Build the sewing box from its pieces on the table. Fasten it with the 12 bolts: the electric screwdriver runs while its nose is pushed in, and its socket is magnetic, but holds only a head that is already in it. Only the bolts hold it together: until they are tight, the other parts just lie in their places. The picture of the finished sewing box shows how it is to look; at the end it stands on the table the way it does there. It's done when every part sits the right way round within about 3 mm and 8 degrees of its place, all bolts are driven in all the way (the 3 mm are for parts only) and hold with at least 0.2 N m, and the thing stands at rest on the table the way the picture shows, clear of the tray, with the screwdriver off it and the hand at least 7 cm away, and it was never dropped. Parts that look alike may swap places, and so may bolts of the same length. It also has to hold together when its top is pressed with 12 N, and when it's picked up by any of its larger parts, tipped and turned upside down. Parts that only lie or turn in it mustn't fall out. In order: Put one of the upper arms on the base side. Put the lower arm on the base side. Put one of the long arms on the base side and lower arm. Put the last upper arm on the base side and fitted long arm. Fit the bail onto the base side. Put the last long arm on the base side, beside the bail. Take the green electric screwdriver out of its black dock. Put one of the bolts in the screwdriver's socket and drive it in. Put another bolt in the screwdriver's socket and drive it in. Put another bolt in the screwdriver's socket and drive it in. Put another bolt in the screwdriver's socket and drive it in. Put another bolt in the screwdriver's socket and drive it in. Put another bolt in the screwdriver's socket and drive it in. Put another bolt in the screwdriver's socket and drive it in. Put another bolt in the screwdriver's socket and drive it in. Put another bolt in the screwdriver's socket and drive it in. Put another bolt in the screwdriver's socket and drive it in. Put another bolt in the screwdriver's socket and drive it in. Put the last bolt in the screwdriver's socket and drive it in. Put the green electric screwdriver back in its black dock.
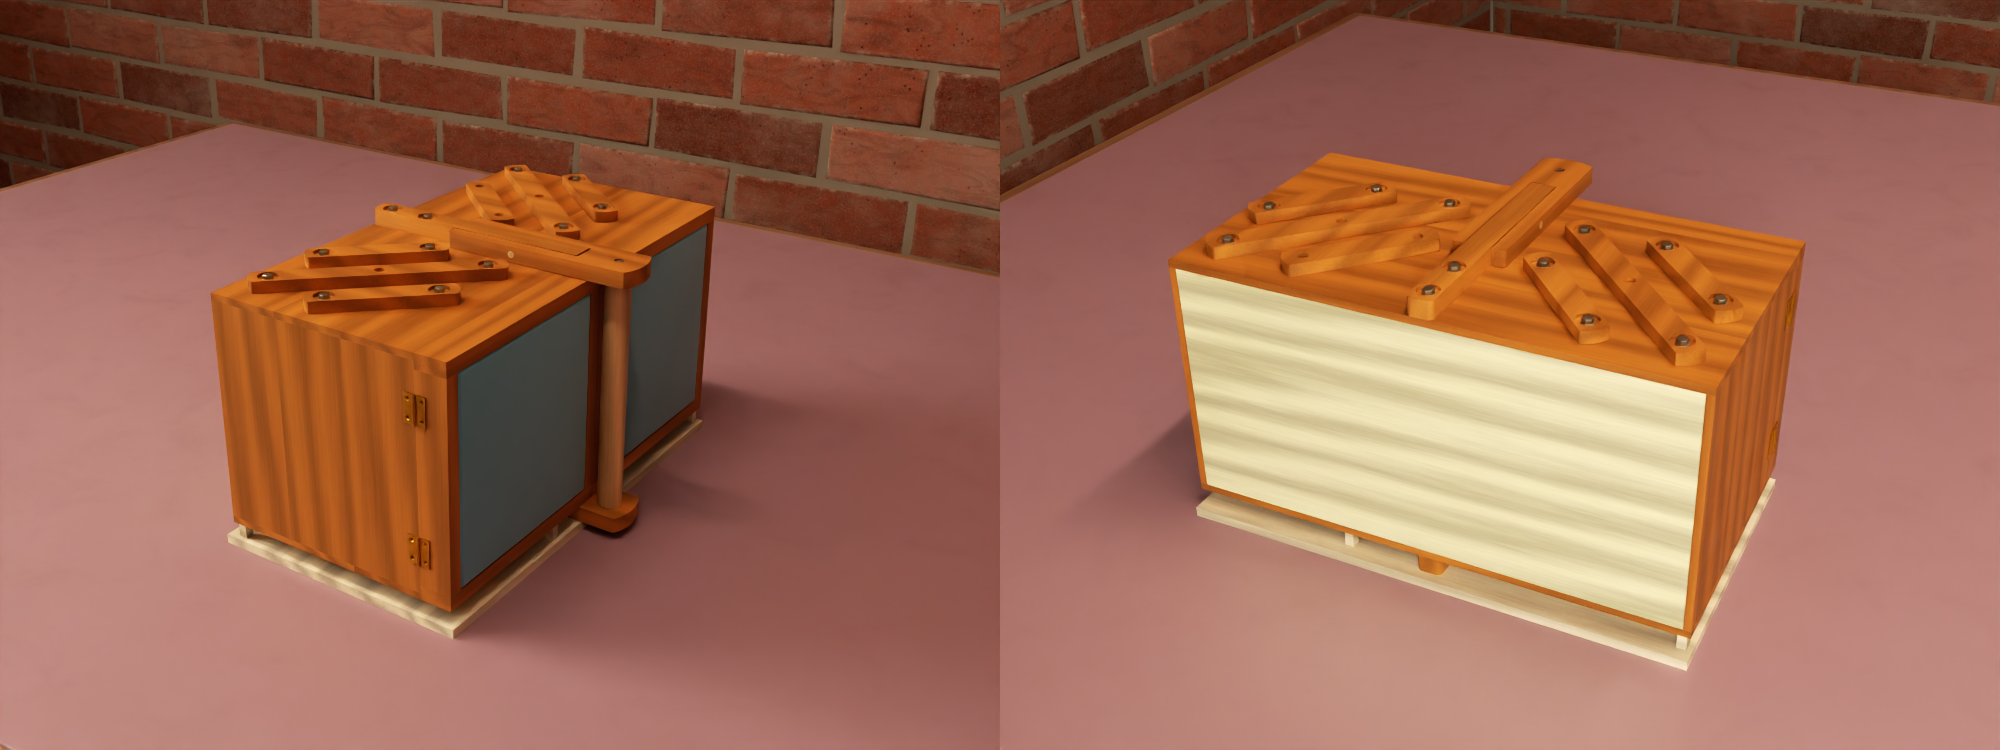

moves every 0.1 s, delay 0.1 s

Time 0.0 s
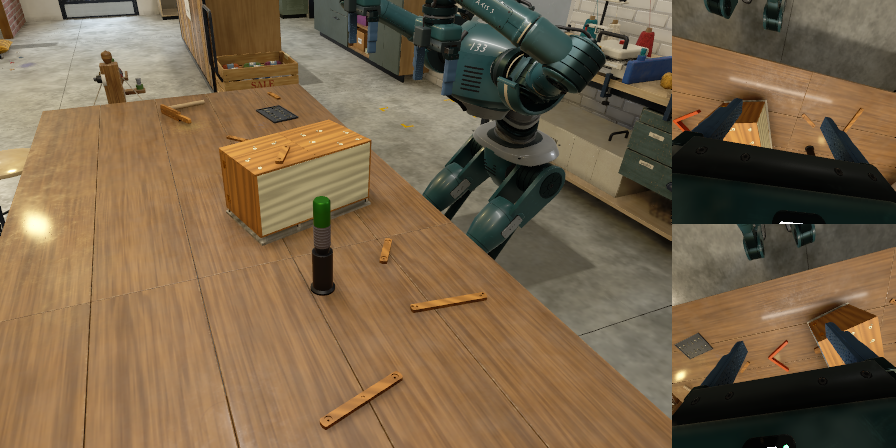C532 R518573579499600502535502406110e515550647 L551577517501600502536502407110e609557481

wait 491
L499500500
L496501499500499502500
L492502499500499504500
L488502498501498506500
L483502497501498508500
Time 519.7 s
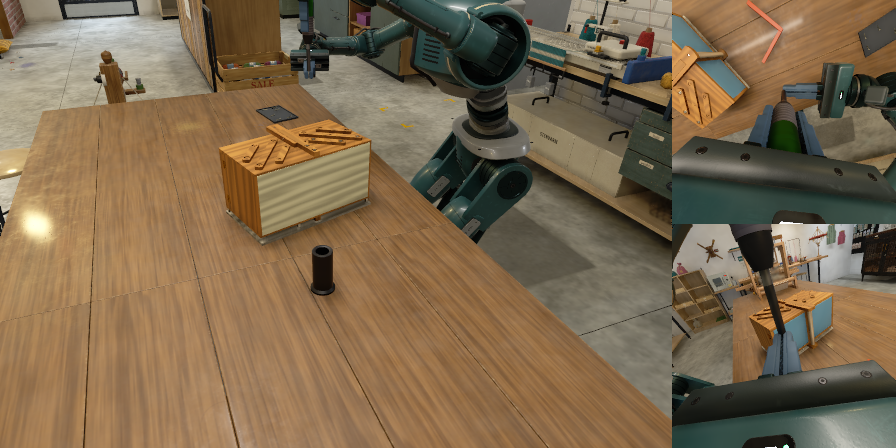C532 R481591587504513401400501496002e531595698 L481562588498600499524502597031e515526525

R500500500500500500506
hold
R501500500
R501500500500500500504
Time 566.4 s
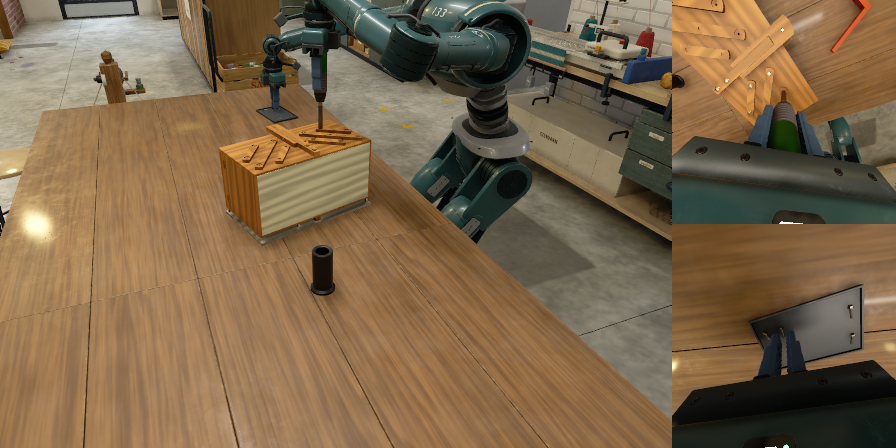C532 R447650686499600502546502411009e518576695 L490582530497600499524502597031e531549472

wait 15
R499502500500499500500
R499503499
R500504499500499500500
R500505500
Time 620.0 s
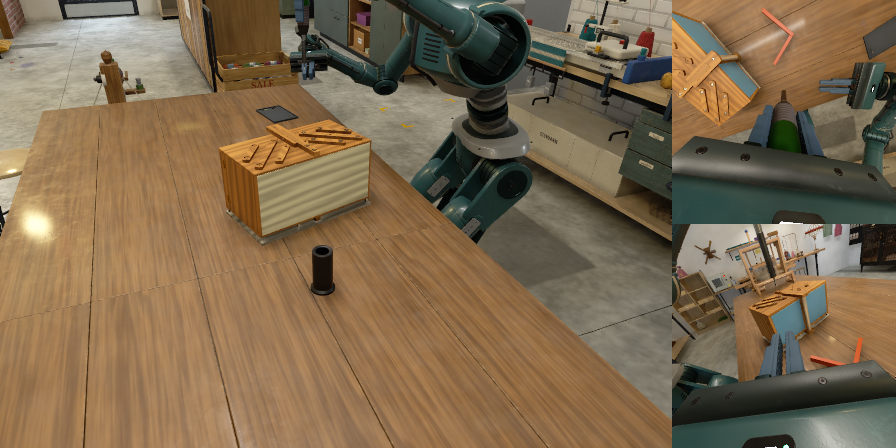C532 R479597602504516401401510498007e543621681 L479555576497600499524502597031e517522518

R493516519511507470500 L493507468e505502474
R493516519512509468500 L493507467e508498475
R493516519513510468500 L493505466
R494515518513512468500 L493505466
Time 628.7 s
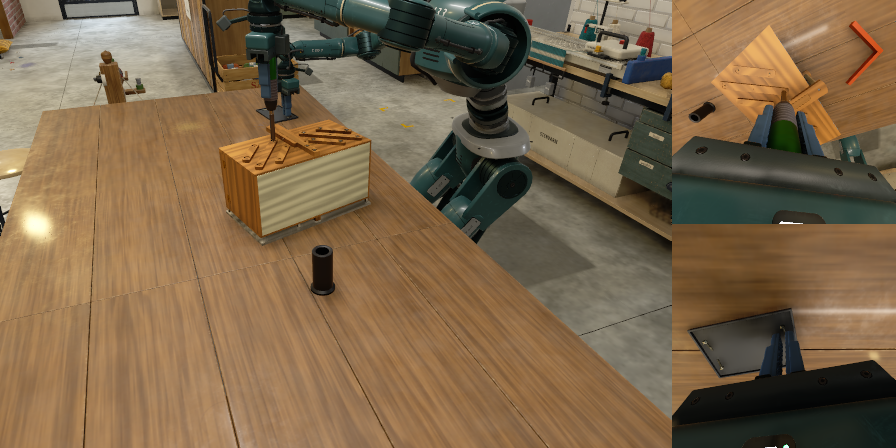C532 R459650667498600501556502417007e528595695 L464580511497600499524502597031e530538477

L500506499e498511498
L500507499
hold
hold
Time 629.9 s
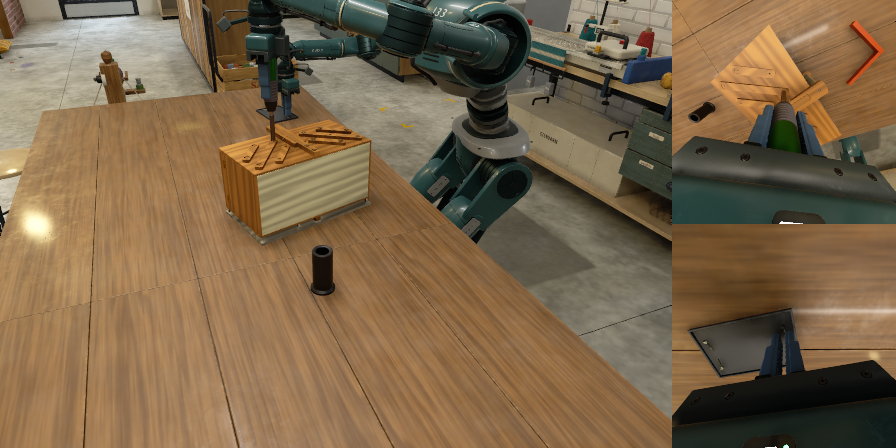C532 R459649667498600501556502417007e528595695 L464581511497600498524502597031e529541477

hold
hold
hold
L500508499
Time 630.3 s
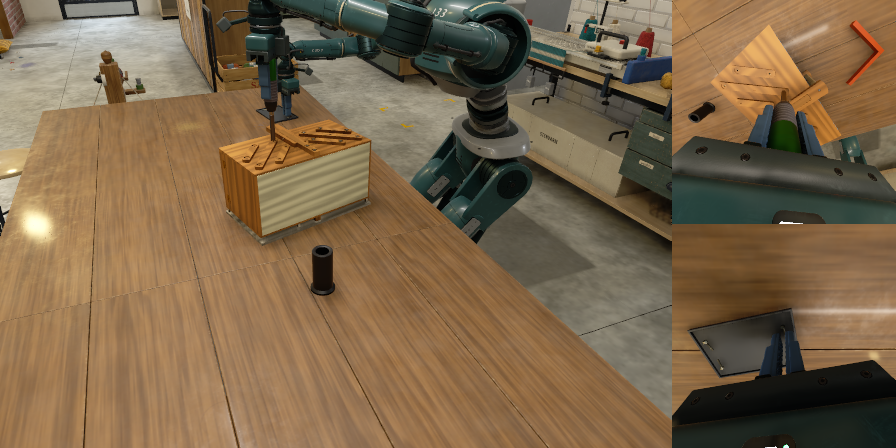C532 R459650667498600501556502417007e528595695 L464581511497600498524502597031e529541477

hold
hold
hold
hold
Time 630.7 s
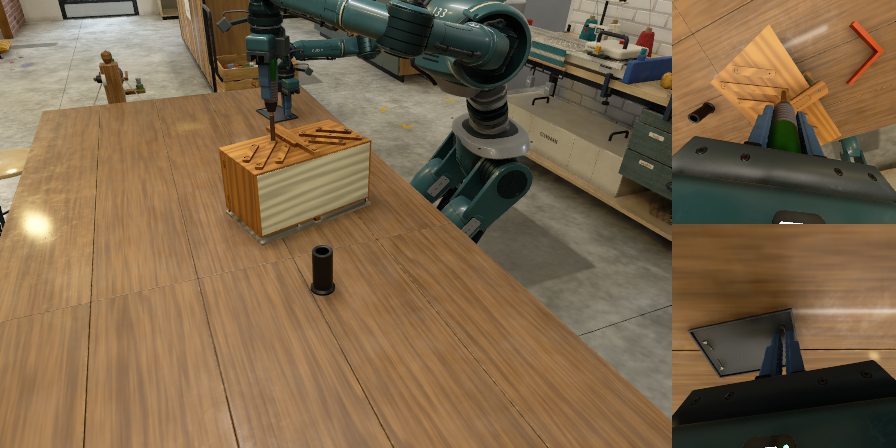C532 R459649667498600501556502417007e528595695 L464581511497600499524502597031e529541477

hold
L500508500
hold
hold
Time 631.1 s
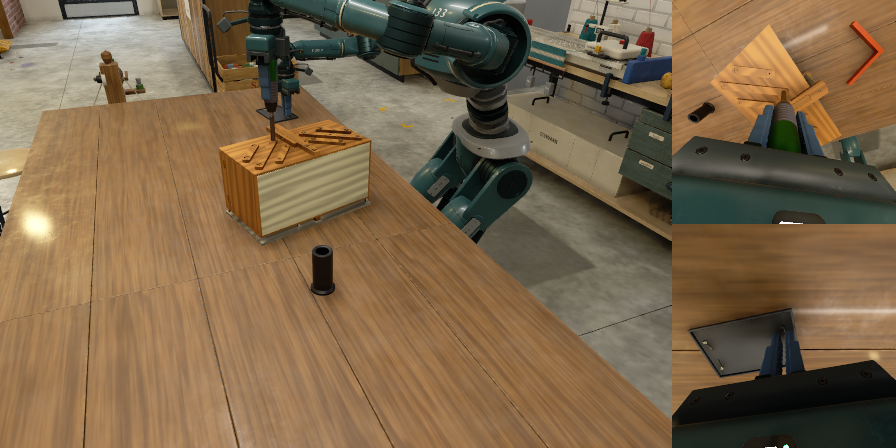C532 R459649667498600501556502417007e528595695 L464581511497600499524502597031e529541477

hold
hold
hold
L499508499
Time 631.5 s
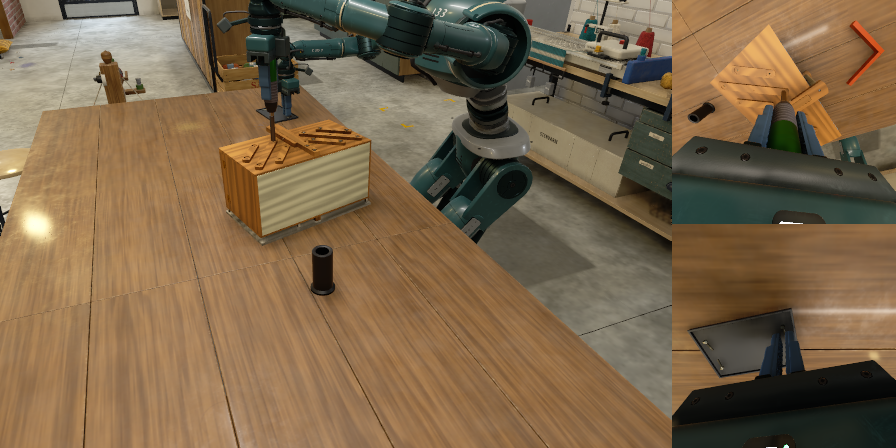C532 R459649667498600501556502417007e528595695 L464581511497600499524502597031e529541477

hold
hold
L500508500
hold
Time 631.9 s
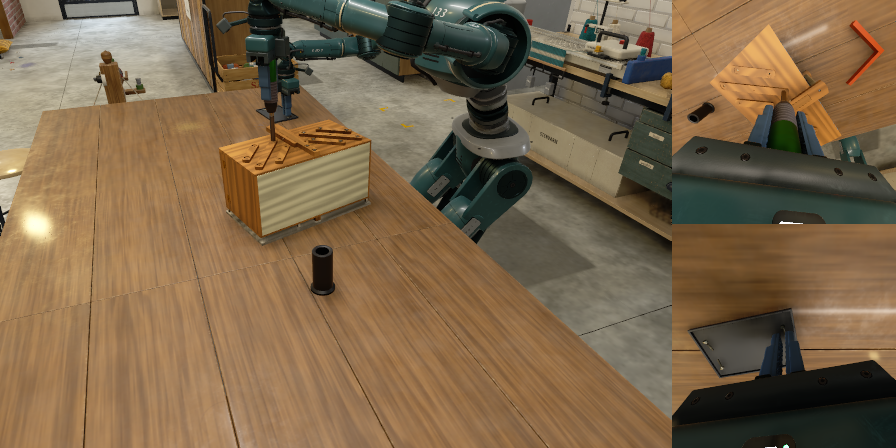C532 R459649667498600501556502417007e528595695 L464581511497600499524502597031e529541477

hold
hold
hold
hold
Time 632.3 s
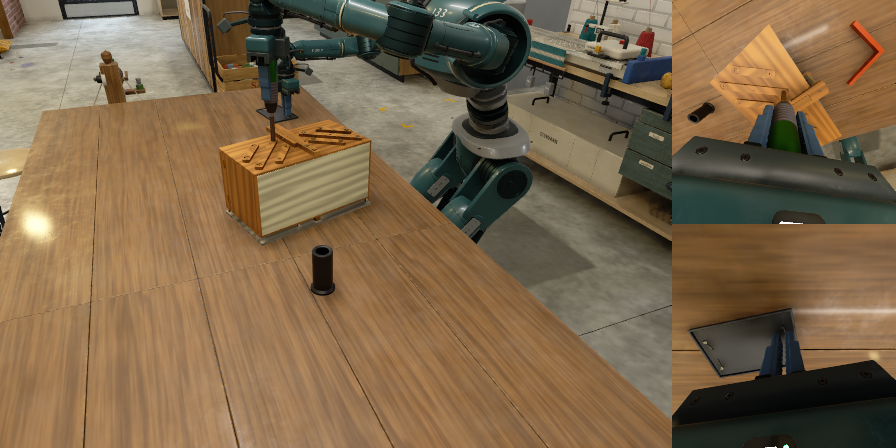C532 R459649667498600501556502417007e528595695 L464582511497600499524502597031e529541477

hold
L500508500
hold
hold
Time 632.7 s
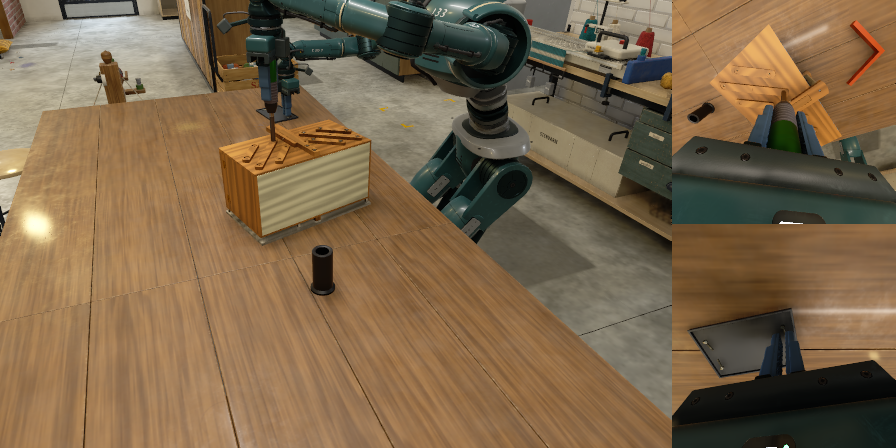C532 R459649667498600501556502417007e528595695 L464582511497600499524502597031e529541477

hold
L499508499
hold
hold
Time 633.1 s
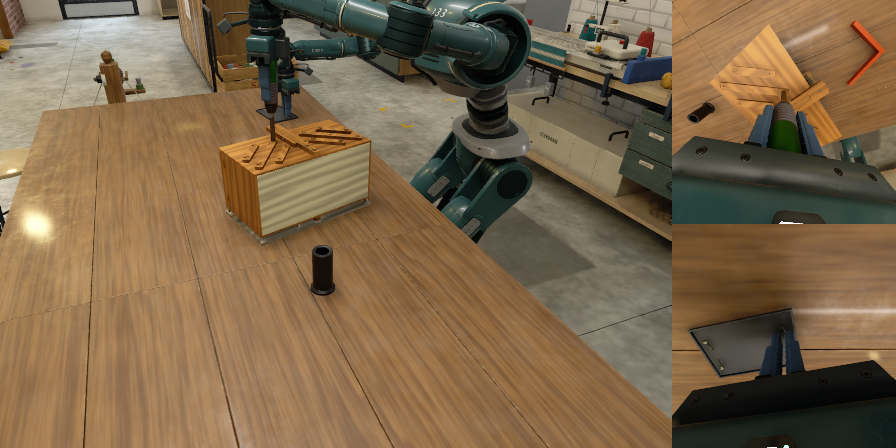C532 R459649667498600501556502417007e528595695 L464582511497600499524502597031e529541477

R500502500 L500508500
R500504500500501500500
R500505500500502500500
R500505500
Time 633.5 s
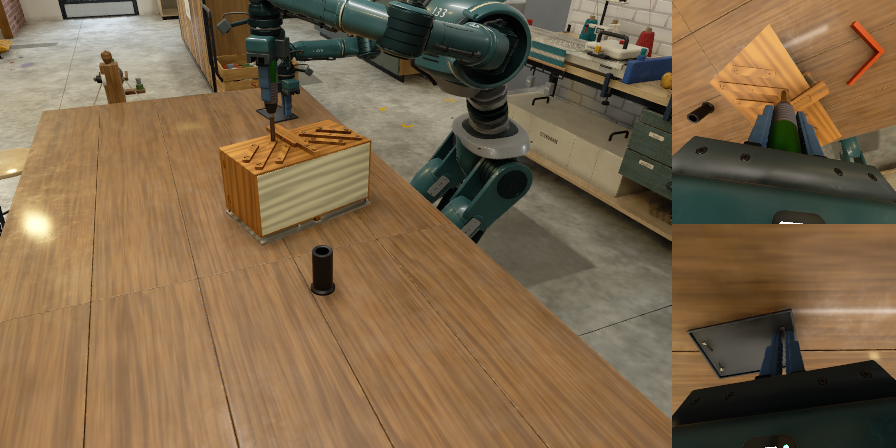C532 R459650667498600501555502417007e528595695 L464582511497600499524502597031e529541477

R500505500
R500505500
R499504499
R499504499
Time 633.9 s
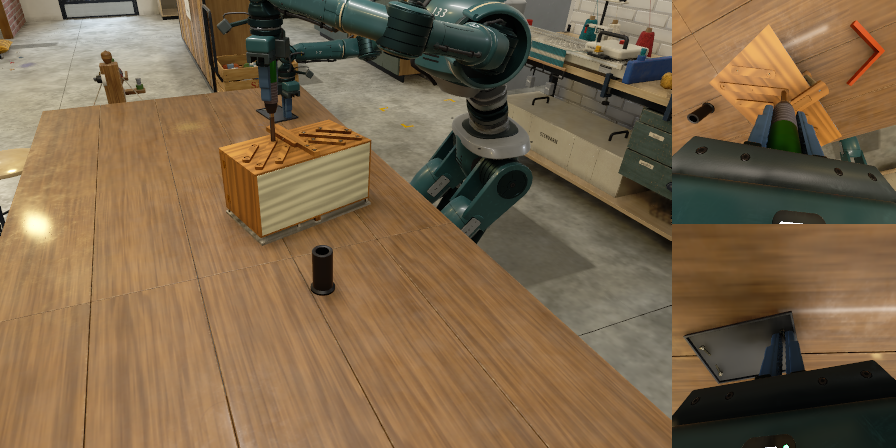C532 R459652668498600501554502416007e528596695 L464582511497600499524502597031e529541477

R500500500
hold
R499501500
hold
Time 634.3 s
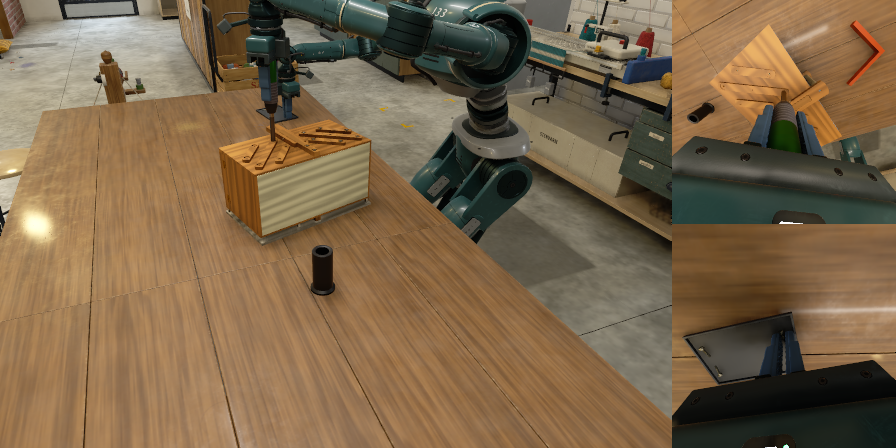C532 R459652668498600501554502416007e528596695 L464582511497600499524502597031e529541477

hold
hold
R499500499500500500494
hold
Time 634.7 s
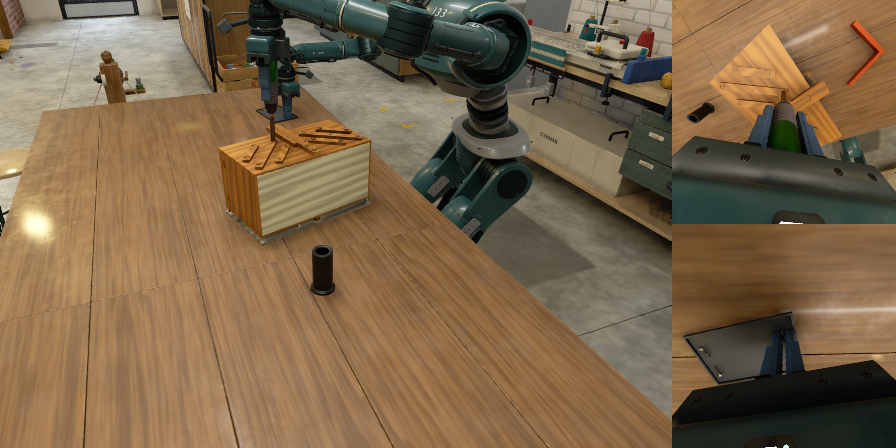C532 R459652668498600501554502416006e528596695 L464582511497600499524502597031e529541477

hold
hold
hold
hold
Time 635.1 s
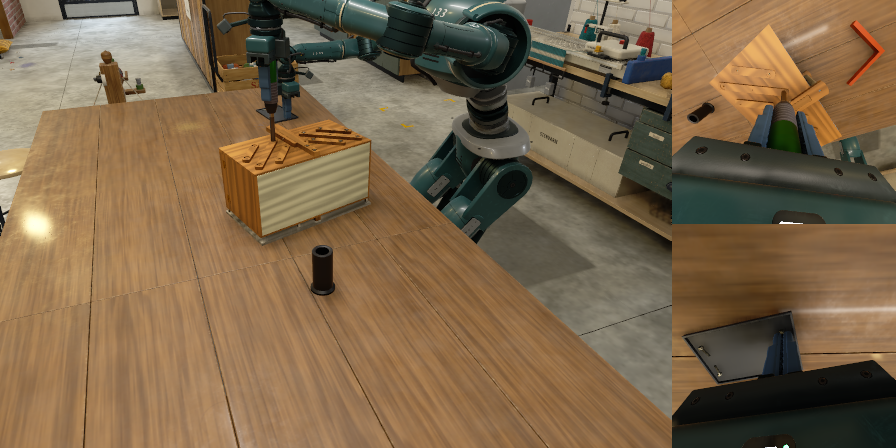C532 R459652667498600501554502416002e528596695 L464582511497600499524502597031e529541477

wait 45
L500507500
R500496500 L500505500
R500490498 L500502500
R501481494e498499499 L500498500
R503477489500499500500e499505495 L500495500
R504482487498494500500 L500492499
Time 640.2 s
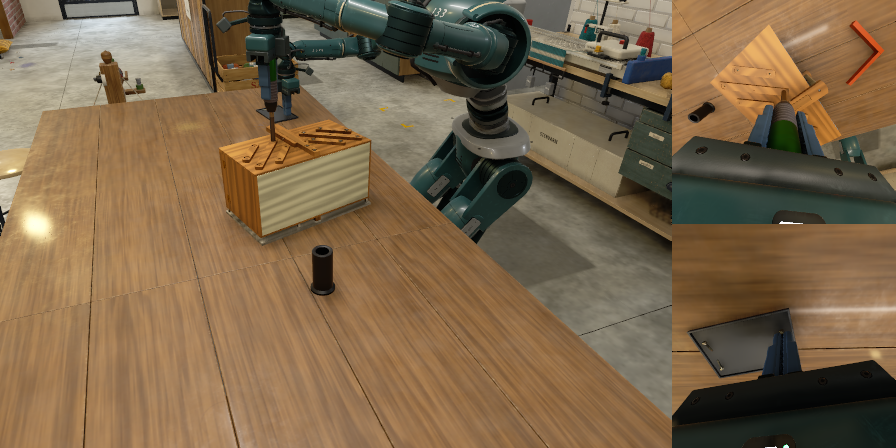C532 R459648666498600501554502416002e528595695 L464581511497600499524502597031e529541477

R505488486496488500500 L501485500
R506488481493480501500 L502481505
R508486475490473502500 L502481511
R508485474489469503500 L504484520
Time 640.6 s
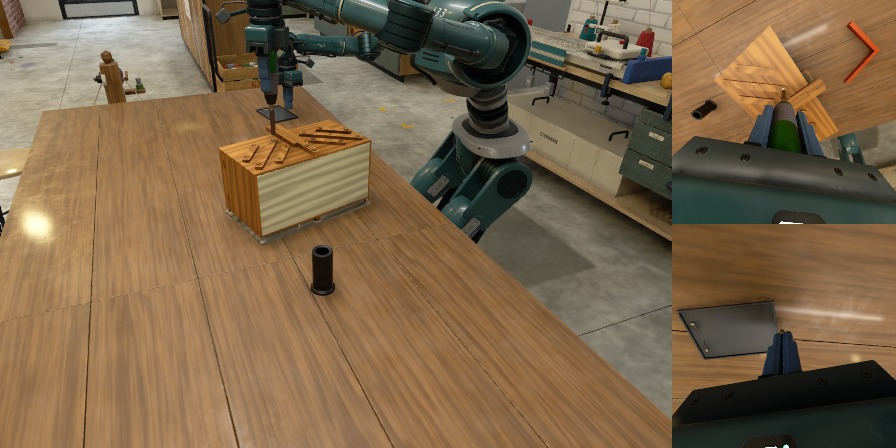C532 R462641659498600495568498427002e528596695 L464576511498600499524502597031e529539478

R508486475489468504500 L506487528
R507486476488468506500 L507490532
R506487478488468508500 L508491533
R506488479488468509500 L508492533
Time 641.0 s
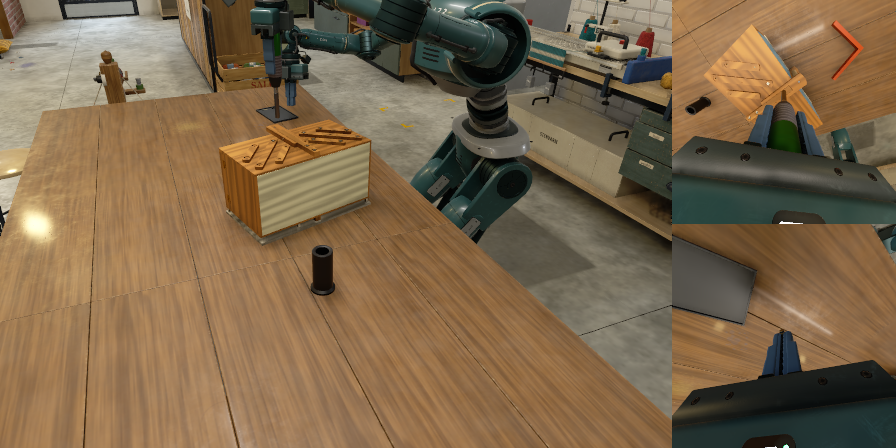C532 R465634649498597477595494468002e529595696 L467570522497600499524502597031e527535482

R506488480488468510500e502504499 L508492533
R506488481489469512500 L507492533
R506488481489470513500 L507492533
R505488481488470514500 L509492533
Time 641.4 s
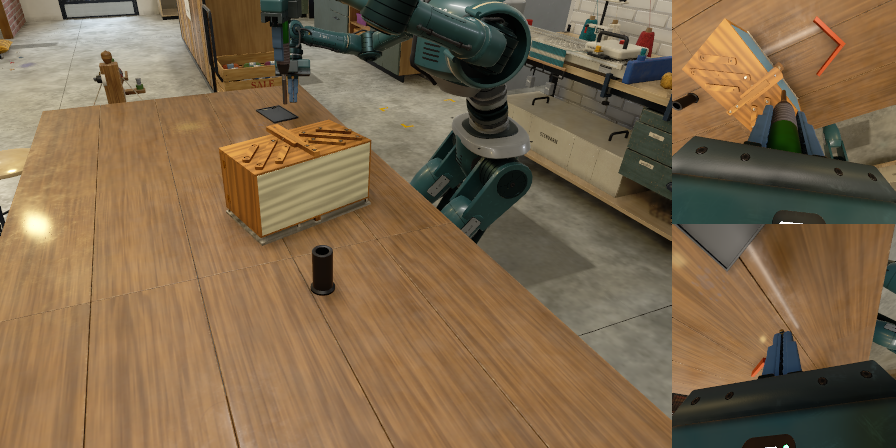C532 R468628639499591458597511521002e530596696 L470566539497600499524502597031e522532491

R505490482488471516500 L509493532
R505489482488472517500 L508493532
R506488483488472518500 L508492533
R505489482488473520500 L507492533
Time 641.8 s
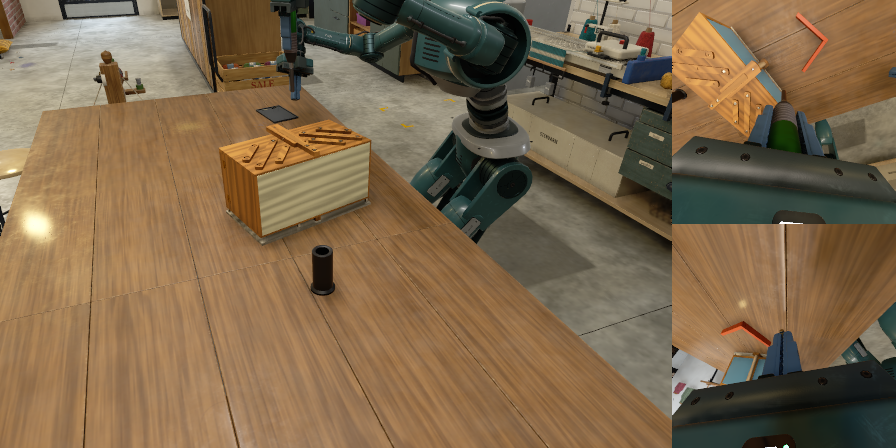C532 R469624631500581442574539555002e532598696 L474563553498600499524502597031e519529499

R504488482488474521500 L507493533
R505488483488475522500 L508493533
R505488483488476523500 L508492533
R506489483488477524500e504513494 L507492534e499490527
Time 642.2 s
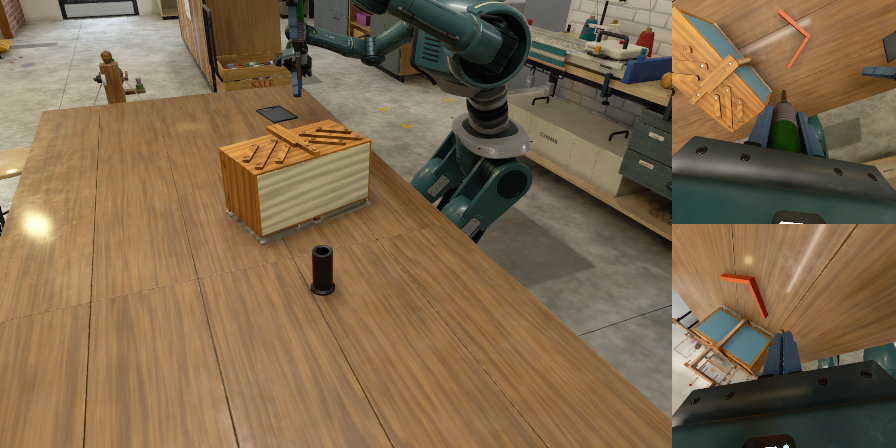C532 R471619624501571430537565566002e533600695 L476561566498600499524502597031e517527507

R505489483488478525500 L506492533
R506488483488479526500 L506492531
R505487482488481527500 L506493527
R505488482488482528500 L505494521
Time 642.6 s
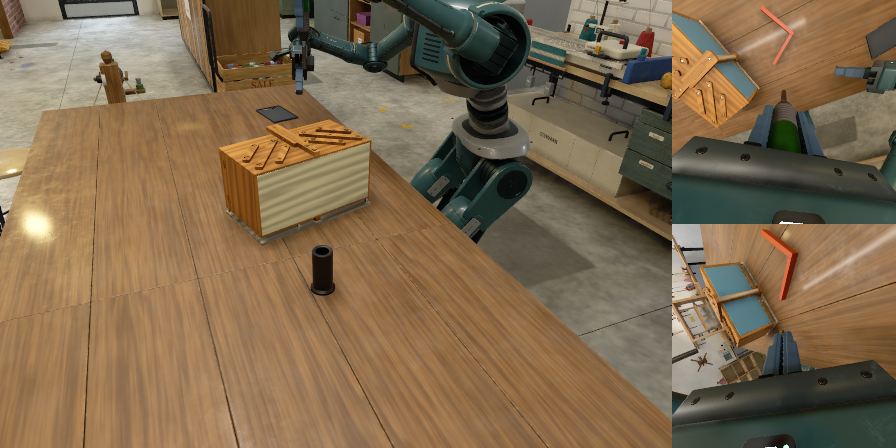C532 R473613615502556417482582555002e535607692 L480557582498600499524502597031e517523522

R505488482488483528500 L504495515
R506487482488484529500 L503497510
R506487481488485530500 L502498506
R506485480488487531500e504517483
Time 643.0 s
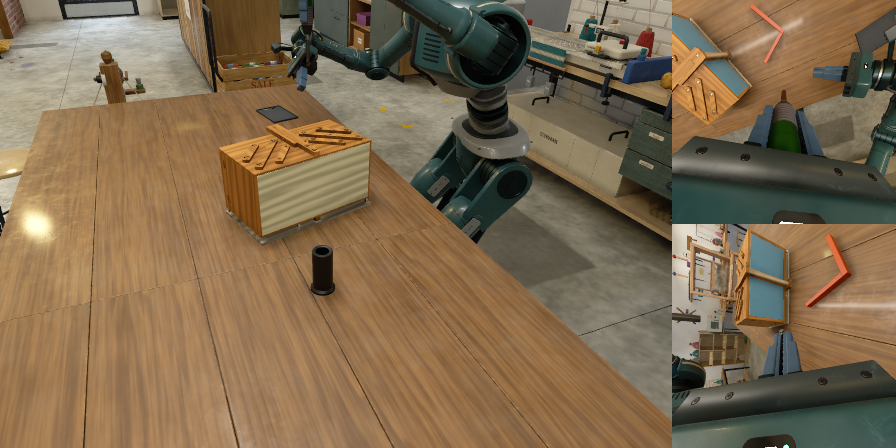C532 R474608608503543410442574533002e537611689 L481556588498600499524502597031e517522526

R507484479488488531500
R508483478488490531500
R508483478488491531500
R507482477489493530500
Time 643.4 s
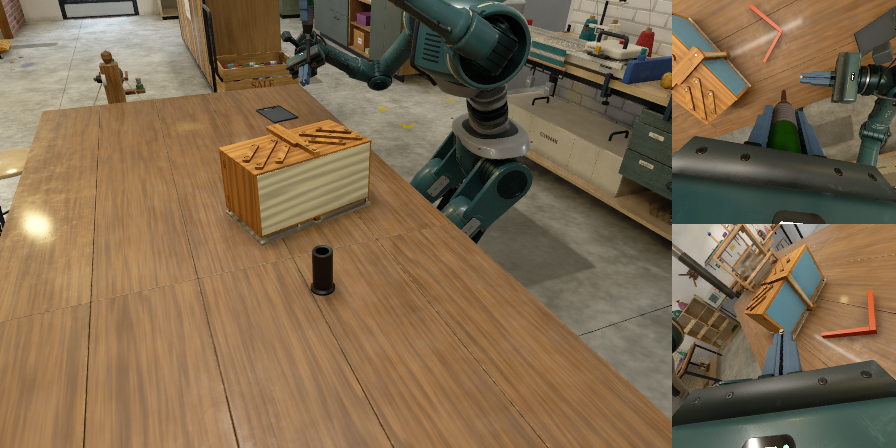C532 R478599597503525403407537507002e539620679 L481556588498600499524502597031e517522526

R507483477491495526500
R506488482493497519500
R504493489496498511500
R502497495498499505500
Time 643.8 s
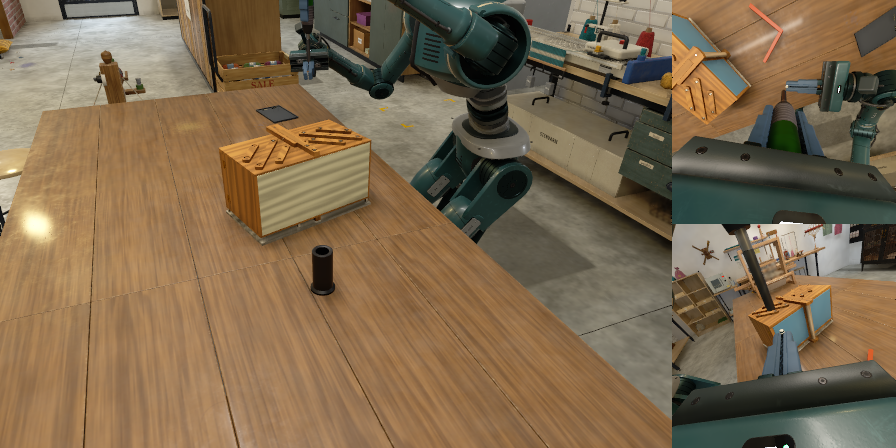C532 R480592589503515401400505498002e539623674 L481556588498600499524502597031e517522526

hold
hold
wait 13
L500500500
L500504500
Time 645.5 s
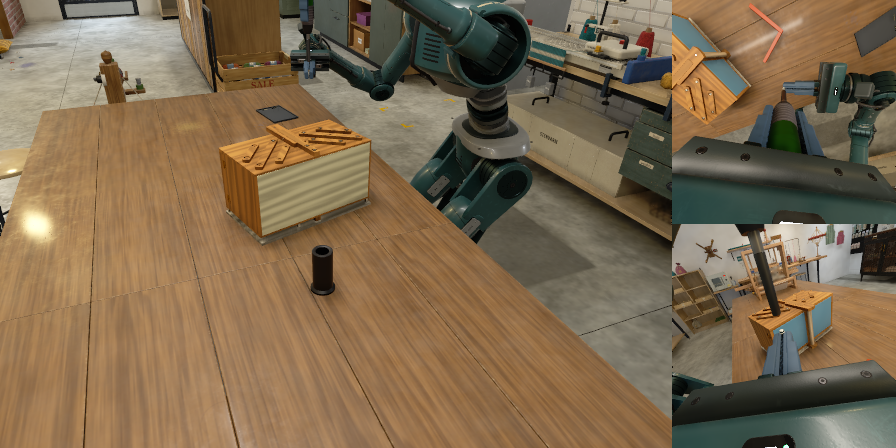C532 R481591587503513401400501497002e539623673 L481556588498600499524502597031e517522526

L501509500
L501512500
L501512501
R500499500 L501509501
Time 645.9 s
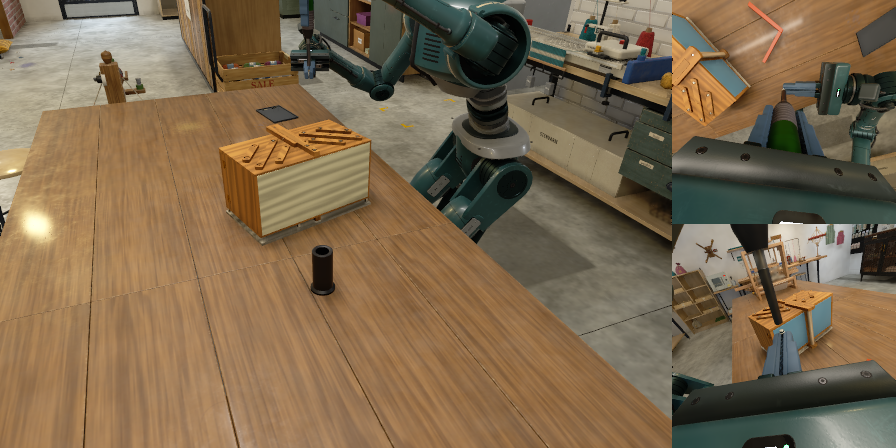C532 R481591587503513401400501497002e539623673 L481560588497600499524502597031e516524525

L501506501
L500506500
L500507500
L500506500
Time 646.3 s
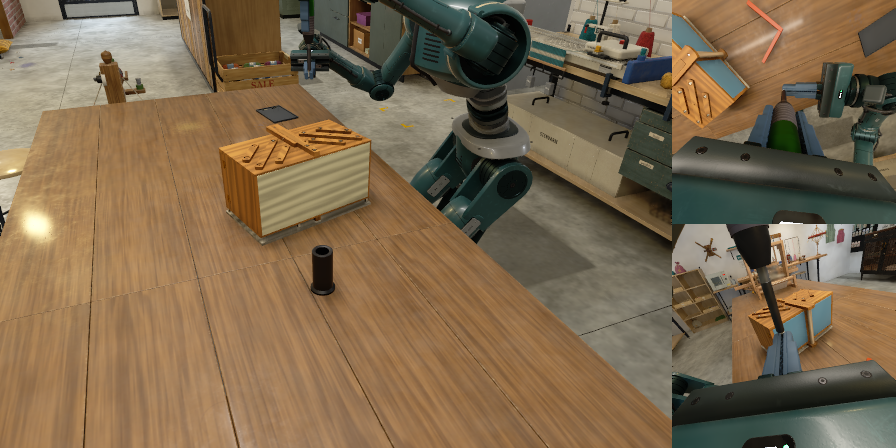C532 R481592587503514401400501497002e539623673 L482562588497600499524502597031e516525524

hold
L500504500
hold
L501504500
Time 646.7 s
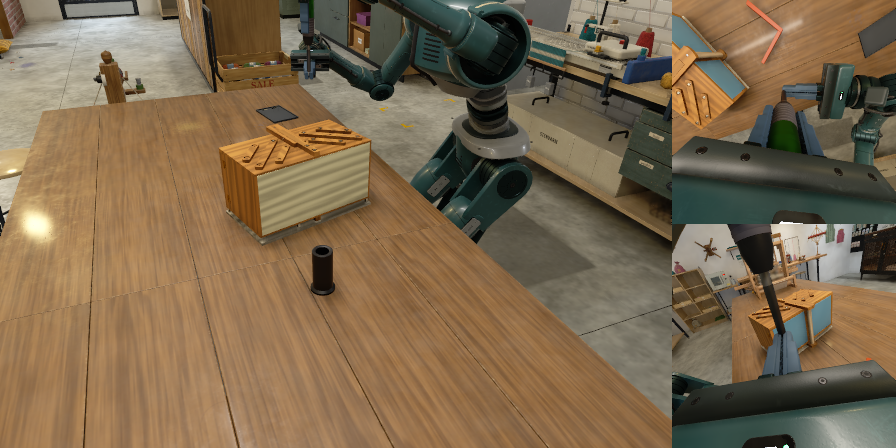C532 R481592587503514401400501497001e539623673 L481563588497600499524502597031e515525524

hold
L501501500
L501499500
L501499500
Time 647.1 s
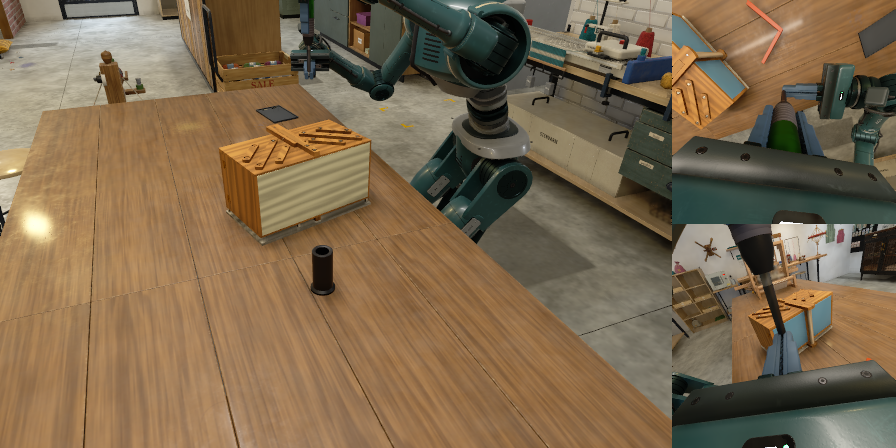C532 R481592587503514401400501497002e539623673 L481563588497600499524502597031e515525524

hold
hold
hold
hold
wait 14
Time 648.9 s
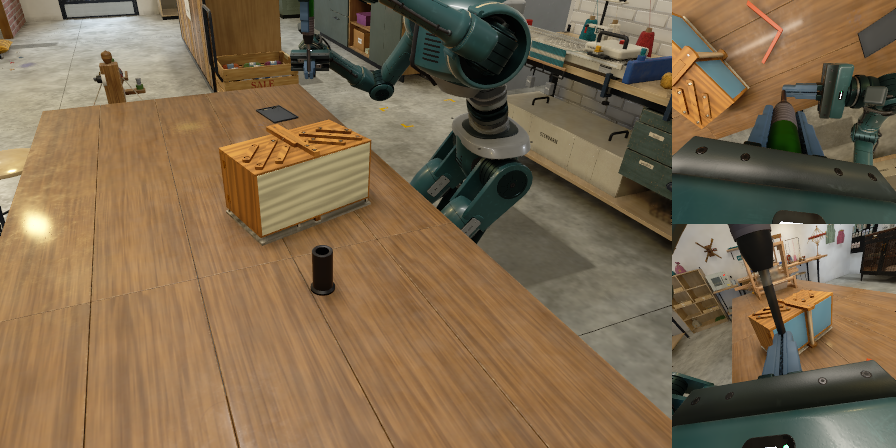C532 R481591587503514401400501497002e539623673 L481562588497600499524502597031e516525524

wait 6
R500499500500500500515
R500499500500500500506
hold
hold
R500500500499500500505
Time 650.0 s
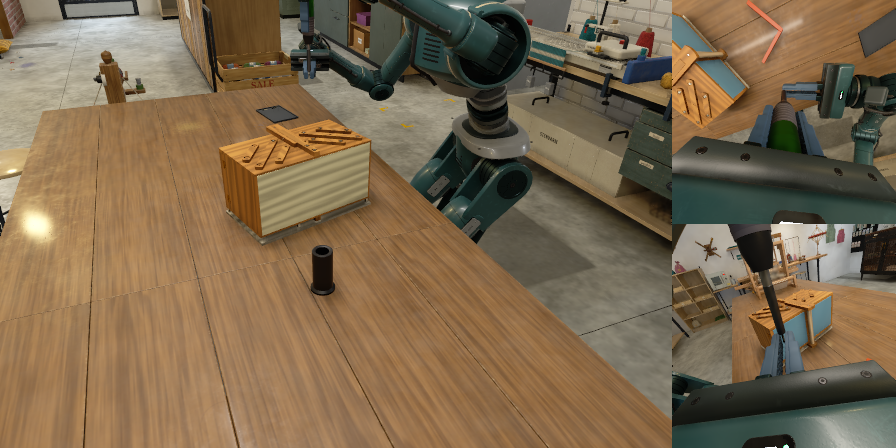C532 R481591587503514401400501497006e539623673 L481562588497600499524502597031e516525524

R500502500 L500499500
R500504499 L499496500
R500506500 L500490501
R501506503 L500484501
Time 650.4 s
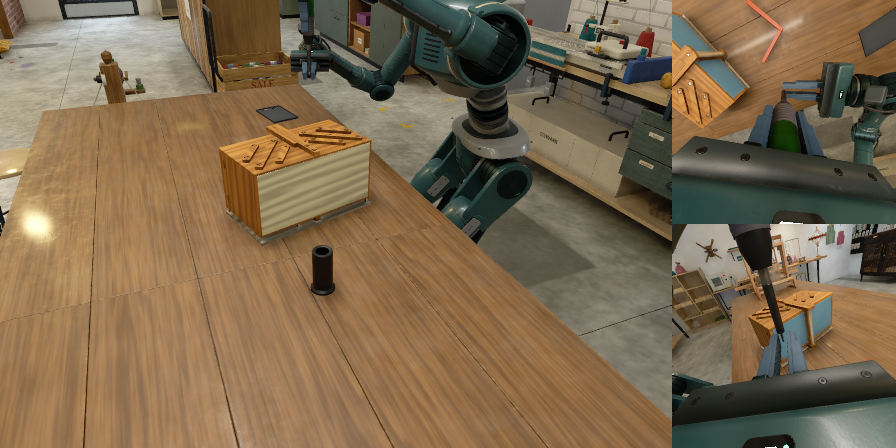C532 R480592587503513401400500497011e539624673 L481561588498600499524502597031e516524525

R501504509 L501480500
R500502516e505500505 L501479497
R498503527 L498486489e506489494
R496504533501500499503 L495494480e507490485
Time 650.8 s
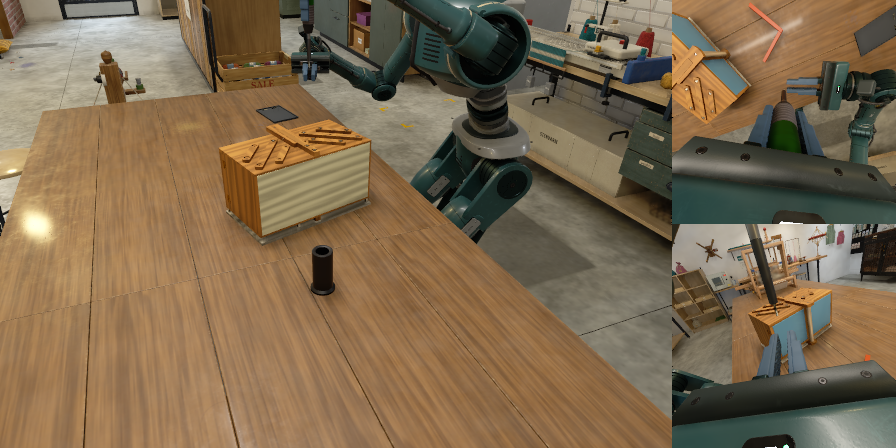C532 R481594591503513401400500497011e541624674 L482554588498600499524502597031e517522526

R495505528502500496500 L494501473
R494507520503501492496 L494504470
R491510520506503484500 L494505468
R489513524509505476500 L494504467
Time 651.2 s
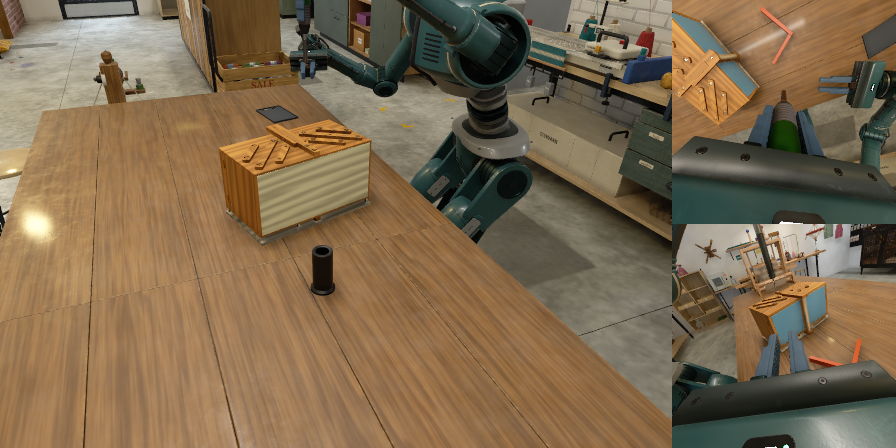C532 R478597604503517401401510498008e543620682 L479554576497600499524501597031e519520514

R488515526511507471500 L494504467
R488516526512508469500 L494504467
R488515525512510469500 L493504468
R489514524512512469500 L493504468
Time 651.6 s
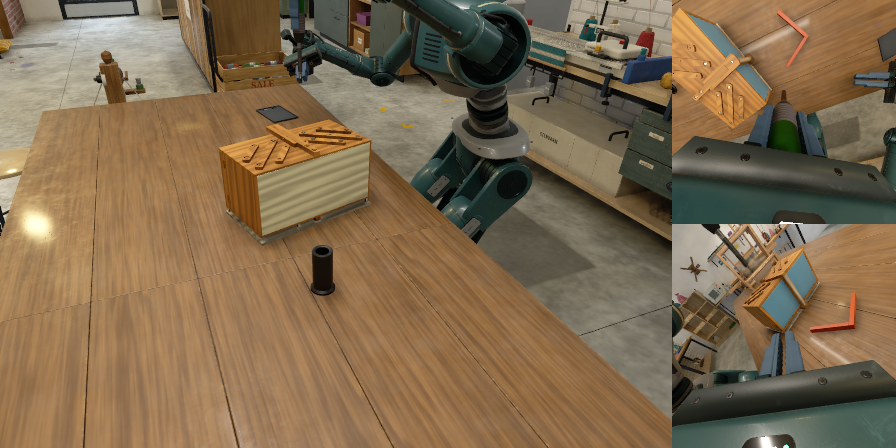C532 R473603614504529404412546511006e541614688 L477556563497600499524501597031e520522506

R490514522512513470500e494484511 L494503467
R491514521512514471500 L495503467
R491513520512516471500 L494504468
R492513521512517471500 L493504468
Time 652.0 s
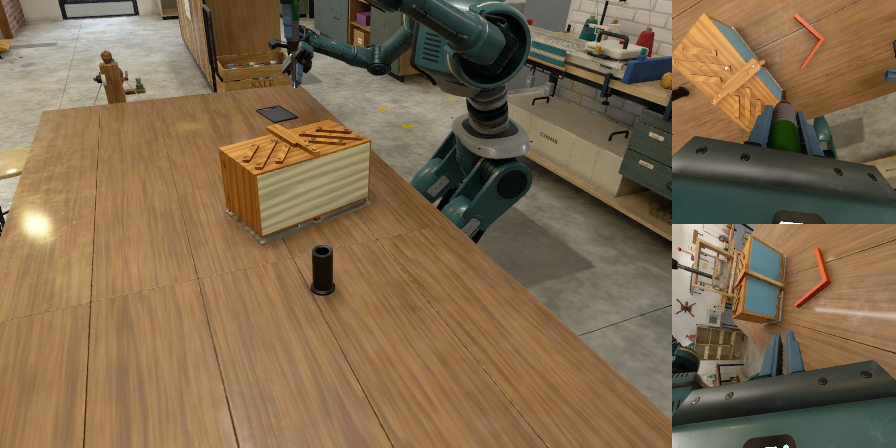C532 R469610624503545411445575536006e538607694 L474558548497600499524501597031e523525496

R492512521512518472500 L493504467
R492512520512519473500 L494503467
R493511520512520475500 L494503467
R493511520512521475500 L493504468e508503486
